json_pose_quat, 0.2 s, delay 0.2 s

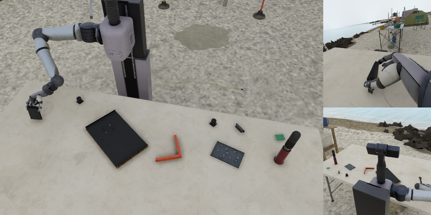R 513 -358 87, 84 3 -54, 3 -100 1, 37, tips 12 5 105, 13 71 105, 5 38 53, -9 36 47. Base. Camera 1229 541 1125, -64 -15 -76, -22 98 -1
{"arm": {"position": [0.513, -0.358, 0.087], "rotation": [0.006, -0.878, -0.016, -0.479], "gripper": 0.037, "thumb": [0.012, 0.005, 0.105], "index": [0.013, 0.071, 0.105], "middle": [0.005, 0.038, 0.053], "ring": [-0.009, 0.036, 0.047]}, "base": [0.000, 0.000, 0.000]}

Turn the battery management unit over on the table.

{"arm": {"position": [0.512, -0.357, 0.089], "rotation": [0.001, -0.845, 0.003, -0.534], "gripper": 0.022, "thumb": [0.014, 0.021, 0.104], "index": [0.014, 0.055, 0.104]}}
